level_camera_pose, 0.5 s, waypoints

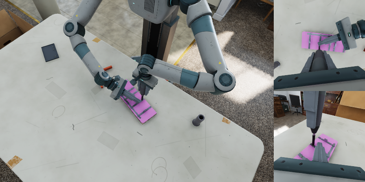R 34 1009 469, 81 49 -33, -37 -1 -93, 0. L 64 913 489, 0 100 1, -80 0 60, 37. Base. Camera 1056, 3 88 47, 100 -3 0
R508752367581549467463499407000 L516728372500600501420500560037 B500500500

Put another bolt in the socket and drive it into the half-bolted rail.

R507748368580551468461503408000 L516719372500600501420500560000
